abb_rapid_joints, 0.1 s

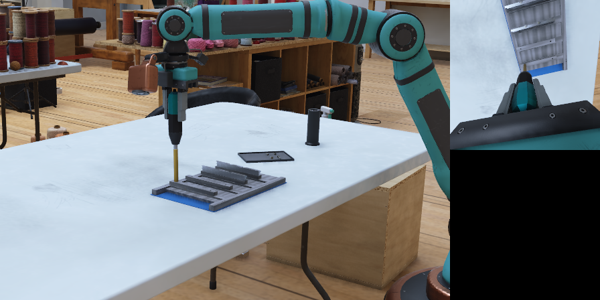R joints -40 24 69 0 87 -46, 694 539 197, -2 -1 -100, -100 5 2, 33. Base. Camera -409 1958 572, 54 -80 -25, -83 -56 2
MoveAbsJ [-40.5,23.7,69.0,0.2,87.4,-46.4], vmax, fine, tool0;
g_MoveTo 33.4;
Set_base [0.0,0.0,0.0];

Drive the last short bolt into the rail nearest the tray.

MoveAbsJ [-40.5,23.6,68.1,0.1,88.3,-46.4], vmax, fine, tool0;
g_MoveTo 0.4;
Set_base [0.1,-0.1,0.0];
